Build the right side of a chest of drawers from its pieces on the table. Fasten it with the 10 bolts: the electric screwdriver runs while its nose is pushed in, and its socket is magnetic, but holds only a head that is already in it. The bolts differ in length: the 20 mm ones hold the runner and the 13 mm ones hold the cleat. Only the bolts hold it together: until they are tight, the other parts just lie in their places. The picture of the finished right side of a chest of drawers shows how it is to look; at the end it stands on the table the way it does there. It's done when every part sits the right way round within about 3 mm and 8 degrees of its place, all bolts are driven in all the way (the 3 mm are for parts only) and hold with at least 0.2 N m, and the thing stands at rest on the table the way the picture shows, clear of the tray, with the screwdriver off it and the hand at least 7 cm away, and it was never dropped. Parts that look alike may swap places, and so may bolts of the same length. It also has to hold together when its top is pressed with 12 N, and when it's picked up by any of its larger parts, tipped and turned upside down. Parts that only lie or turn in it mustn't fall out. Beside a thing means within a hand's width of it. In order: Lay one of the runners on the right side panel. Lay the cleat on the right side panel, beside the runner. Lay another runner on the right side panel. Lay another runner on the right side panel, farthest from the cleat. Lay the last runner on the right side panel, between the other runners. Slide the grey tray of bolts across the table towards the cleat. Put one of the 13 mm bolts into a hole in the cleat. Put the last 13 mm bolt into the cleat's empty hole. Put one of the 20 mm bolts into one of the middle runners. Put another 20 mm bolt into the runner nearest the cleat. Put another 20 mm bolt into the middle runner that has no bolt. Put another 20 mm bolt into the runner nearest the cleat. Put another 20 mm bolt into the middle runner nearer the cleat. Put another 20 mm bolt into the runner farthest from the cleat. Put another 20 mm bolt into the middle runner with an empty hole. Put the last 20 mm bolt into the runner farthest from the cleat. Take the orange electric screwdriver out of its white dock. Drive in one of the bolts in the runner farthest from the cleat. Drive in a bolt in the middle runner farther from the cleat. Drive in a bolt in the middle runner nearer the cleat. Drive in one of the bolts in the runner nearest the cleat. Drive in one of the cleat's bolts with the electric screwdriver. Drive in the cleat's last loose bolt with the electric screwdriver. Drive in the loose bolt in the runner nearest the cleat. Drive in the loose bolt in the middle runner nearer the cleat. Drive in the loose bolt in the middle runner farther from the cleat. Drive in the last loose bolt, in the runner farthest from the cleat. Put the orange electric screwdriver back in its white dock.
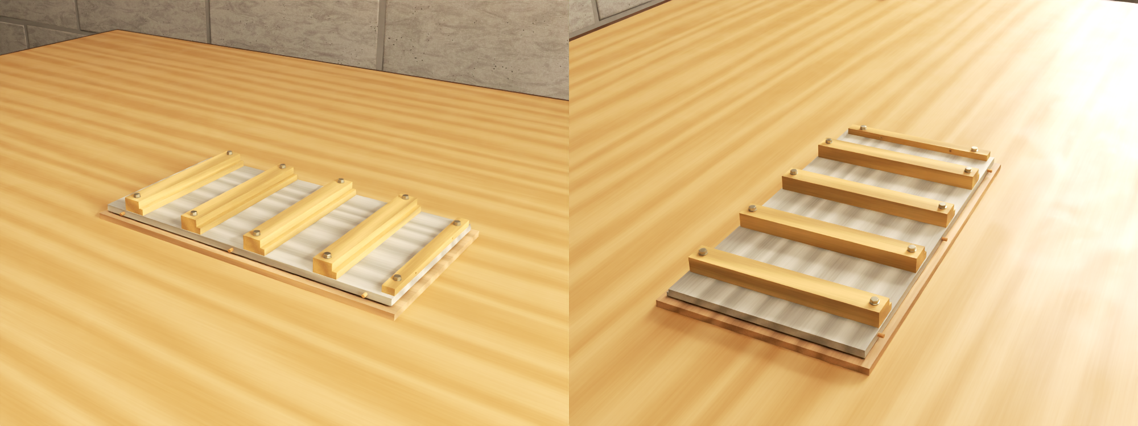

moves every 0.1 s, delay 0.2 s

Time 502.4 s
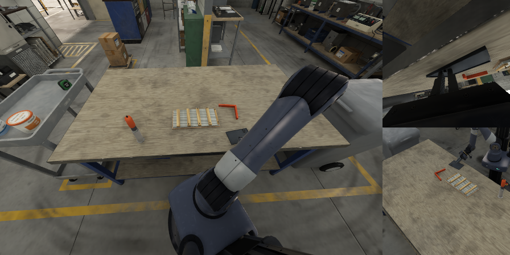C553 R582670355521565573404500528011e567548310

R499501499
hold
hold
hold
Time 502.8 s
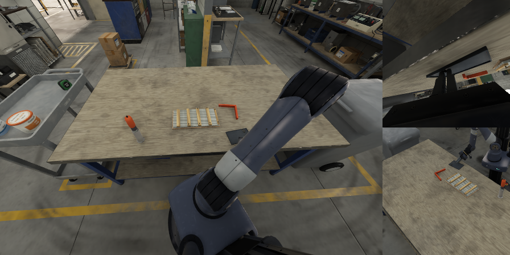C553 R582670355521564574404500528006e568549310

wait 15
R499498500
R498491500
R494484501500497498500
R485485503499489494500
R477489504499482490500
R474492505500478487500
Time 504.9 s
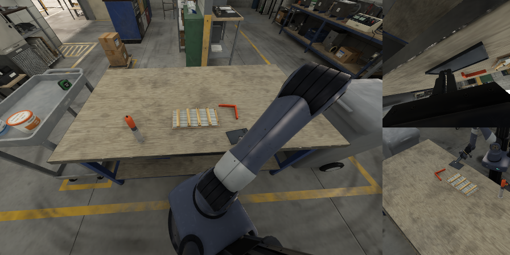C553 R581667355521564574404501526006e564545308

R474493506501476486500
R475495505500476486500
R477495504501476486500
R478495504502476485500
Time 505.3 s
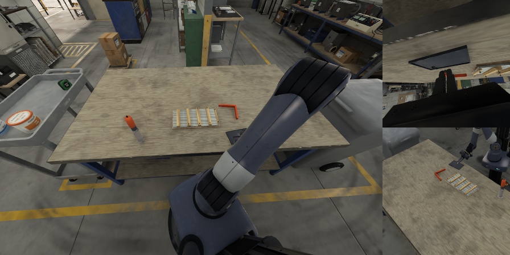C553 R571663357509562578402519496006e560542307

R479495505502476485500
R479495505502476485500
R480495504503476485500
R480496504503477486500
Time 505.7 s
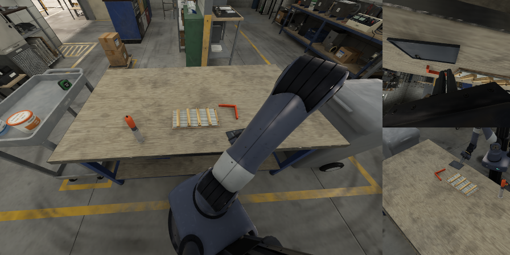C553 R561661359495561579416540464006e558542307

R480497504504477486500
R481497504504477486500
R482496504504477486500
R482496505505476485500
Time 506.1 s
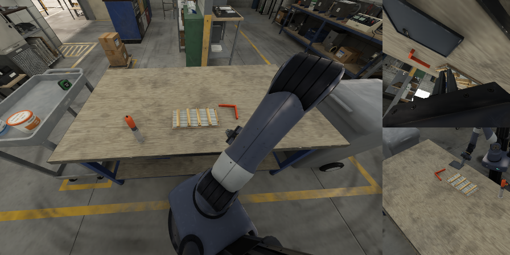C553 R552659361480560578445559441006e556541308

R483496505506477486500
R483496505507477486500
R482496505507477486500
R481497505507477486500
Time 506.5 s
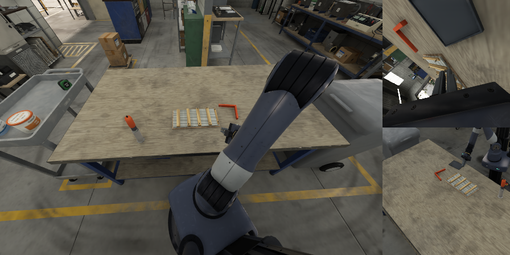C553 R545658364467560573482571432006e553540309

R481497505507477487500
R481497506507477487500
R481498506508477487500
R481498505509477487500
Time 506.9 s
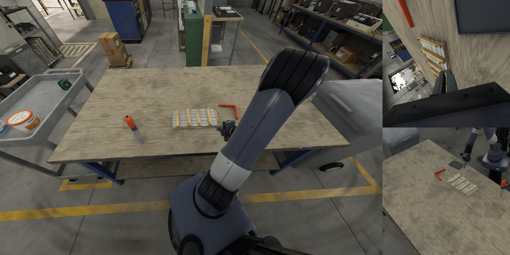C553 R537656366456561566520578441006e549539310

R480497505509477488500
R480496505509476488500
R481497504509477488500
R481497504510477488500
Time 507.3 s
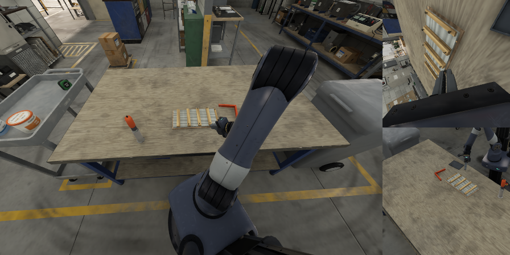C553 R528655369447563556553577464006e545538312

R481498504510477489500
R481499505510477489500
R480499505510477490500
R479498504511476490500
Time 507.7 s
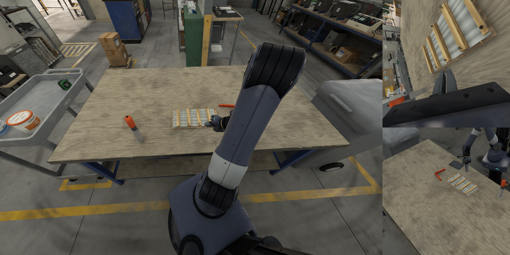C553 R520654371440566545573568497006e540538314

R480498504511477490500
R479498504511477490500
R478499504510477491500
R477500504510477491500
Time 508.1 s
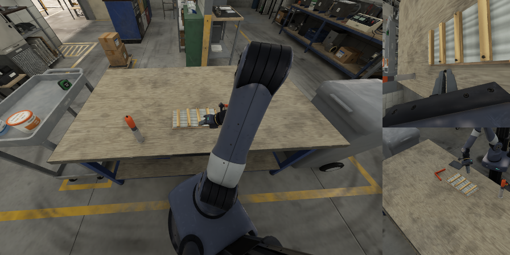C553 R511654373437570534577553534006e535538316

R476501504511477492500
R476501503512477492500
R476500503511477492500
R474500504511476492500
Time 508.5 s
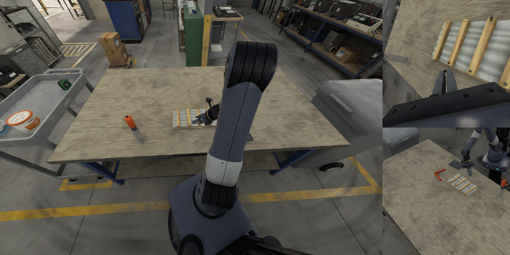C553 R501654375437574523565535567006e529538318

R473501506511477493500
R472501505511477493500
R472501504511478493500
R474505504509481494500
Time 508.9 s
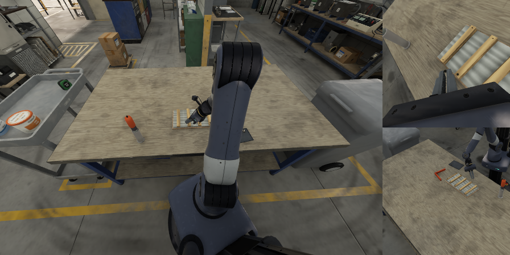C553 R490655377440578514540515590006e523539321

R480509503506486496500
R490513501503493499500
R498512500
R501507500
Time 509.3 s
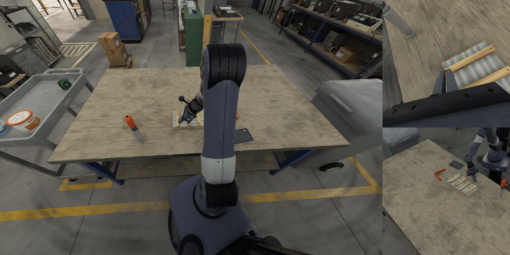C553 R482659378444582506511500599006e519543324

hold
hold
hold
hold
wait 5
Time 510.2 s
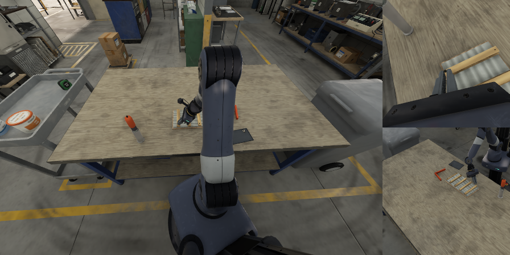C553 R481663378443582506510499599006e519545326

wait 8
R500501499500500499500
hold
R500502499
R501502500499500500500
R501502500
R500502500
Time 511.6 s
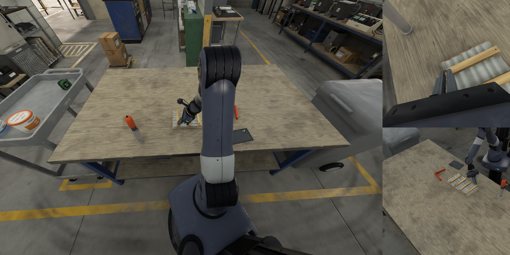C553 R481663378444583506510499599006e519545326

hold
hold
R501500499
R501501499
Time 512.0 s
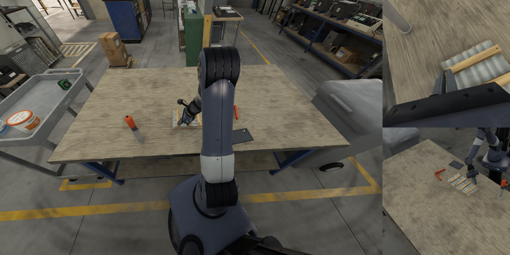C553 R481664378444583506510500599006e519546327

R501501500
R500501500
hold
hold
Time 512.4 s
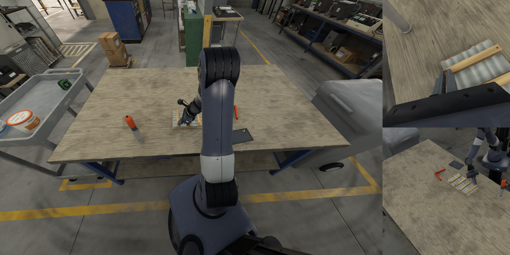C553 R481665378444583506510500599006e519546328

hold
R501500500
hold
R500500499
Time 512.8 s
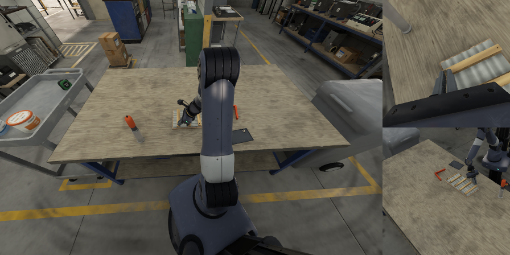C553 R481665378444583506510500599006e519546328

R500500499
hold
hold
hold
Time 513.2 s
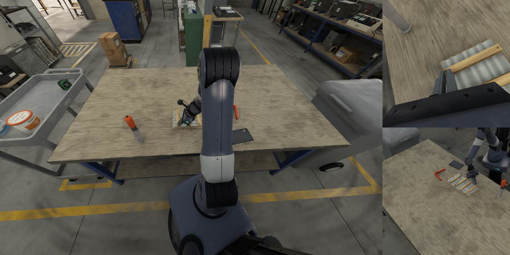C553 R481665378444583506510500599006e519547328

hold
hold
hold
hold
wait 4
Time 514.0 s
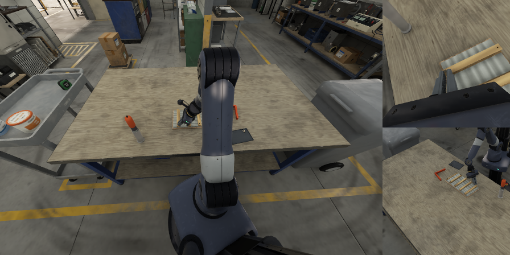C553 R481665378444583506510500599006e519547328

hold
hold
hold
hold
hold
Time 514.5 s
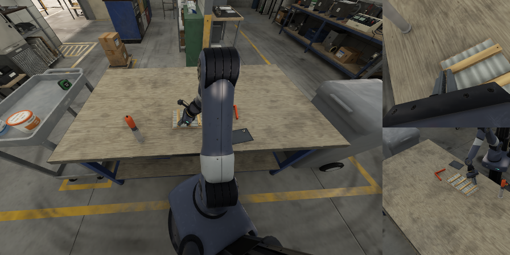C553 R481665378444583506510500599006e519547328

hold
hold
hold
hold
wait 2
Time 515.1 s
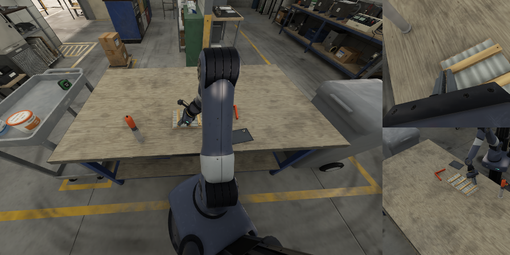C553 R481665378444583506510500599006e519547328

hold
hold
hold
hold
hold
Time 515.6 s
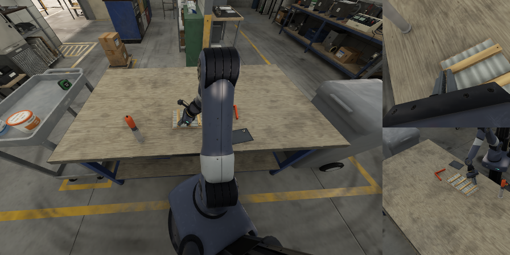C553 R481665378444583506510500599006e519547328

hold
hold
hold
hold
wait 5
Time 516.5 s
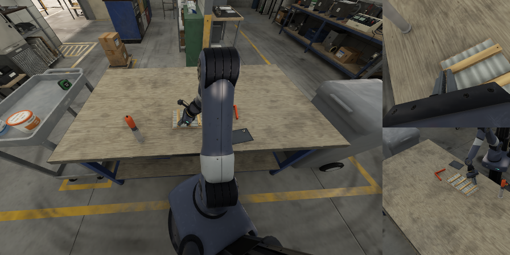C553 R481665378444583506510500599006e519547328

hold
hold
hold
hold
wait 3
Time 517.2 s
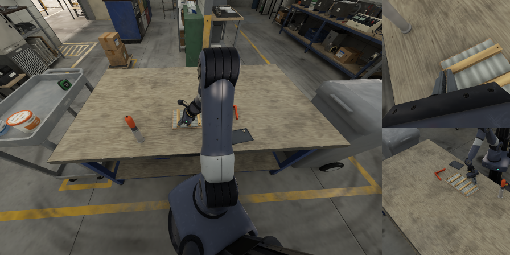C553 R481665378444583506510500599006e519547328

hold
hold
hold
hold
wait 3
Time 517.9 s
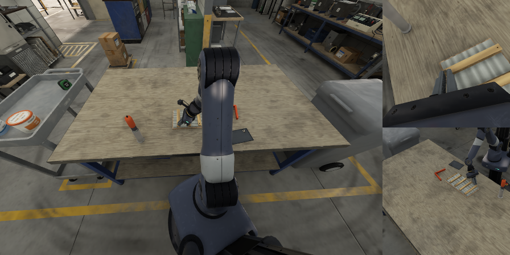C553 R481665378444583506510500599006e519547328

hold
hold
hold
hold
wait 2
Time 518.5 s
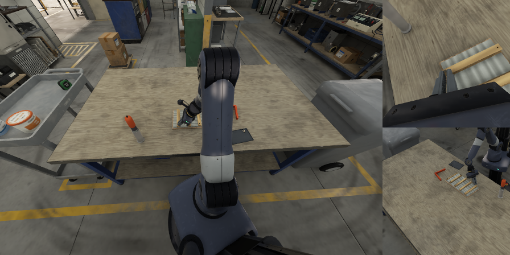C553 R481665378444583506510500599006e519547328

hold
hold
hold
hold
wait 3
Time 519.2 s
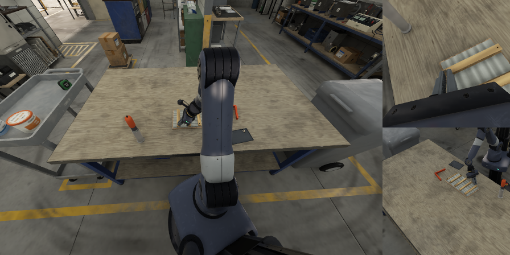C553 R481665378444583506510500599006e519547328

hold
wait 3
R500500500
R500502500
R501502499
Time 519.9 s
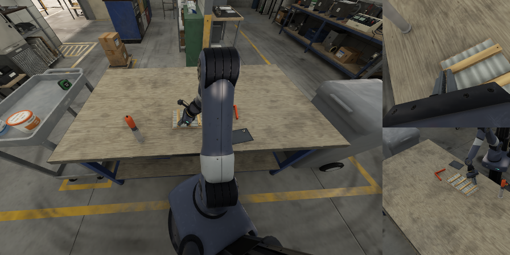C553 R481665378444583506510500599006e519547328

R501501499
R501500500500500500515
R500500499500500500508
R500499499
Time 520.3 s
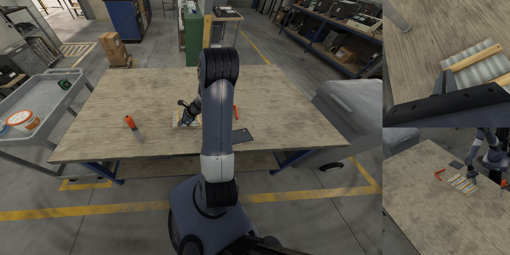C553 R481666378444583506510500599006e519547329

hold
hold
R500499500
R500498500
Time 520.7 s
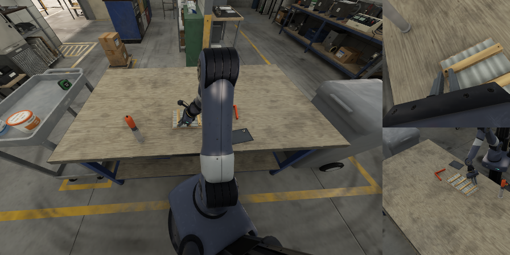C553 R481666378444583506510500599014e519547329

R500495500
R500491500
R501486500
R510483499498500499500
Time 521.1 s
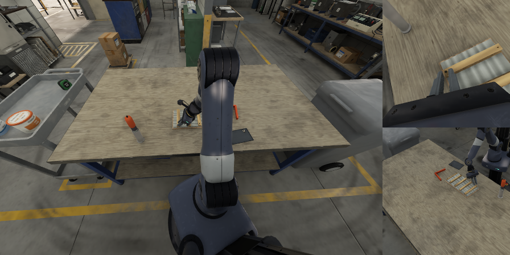C553 R481665378444583506510500599014e519547328

R525483499495500499500
R538487500492501498503
R544493501489502496500
R547496501486503494496
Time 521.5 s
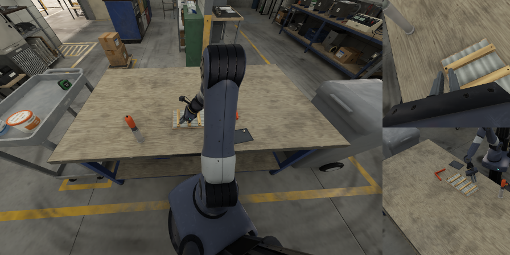C553 R486659378445583503510503599014e521544324

R549498501484504492500
R546499500483505489500
R545501498483506487500
R544501498483507486500
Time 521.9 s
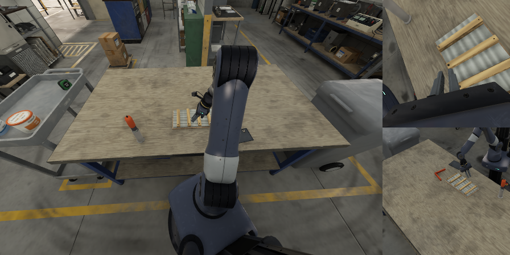C553 R503654379452587490518521596013e525543326

R542502500483508485500
R541502501484509484500
R539502500485510483503
R538502499486511482500
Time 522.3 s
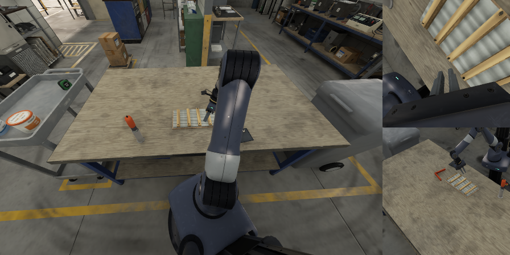C553 R522654379467590471534540585013e530548332

R538502499486511481496
R537501500487511480495
R536502501488511480500
R536503501489512480500
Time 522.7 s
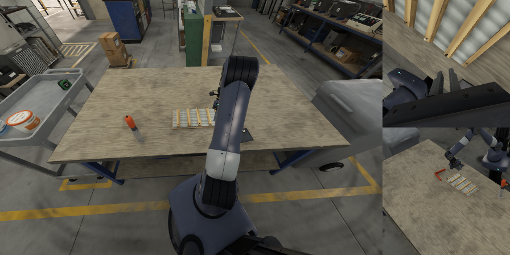C553 R539655379484588455557545568016e534554338

R535504501490512480500
R534503501490511480500
R534503499491511481500
R537504499492512480500
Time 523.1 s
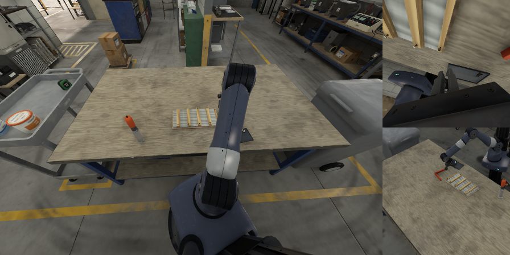C553 R555656379500581442580535548011e538563344

R540505500492512480500
R539508500493510482500
R535511499494508485500
R525512497496506490500
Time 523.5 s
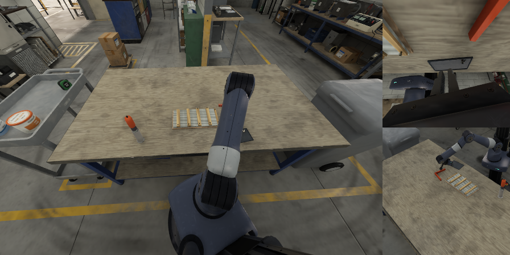C553 R571658379511571430595514529011e543575350

R512514496
R503512496
hold
hold
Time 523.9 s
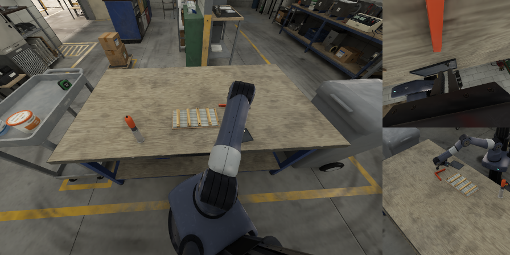C553 R582664379514564424598501519011e549585353

hold
hold
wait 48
R502499497500502499500
R505498493501507499500
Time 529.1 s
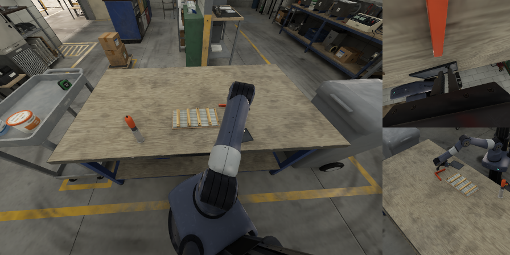C553 R582665378515564425598501520011e549585353

R508496489503513500500
R511494486504519500500
R512494484503524499500
R512495484503527499500
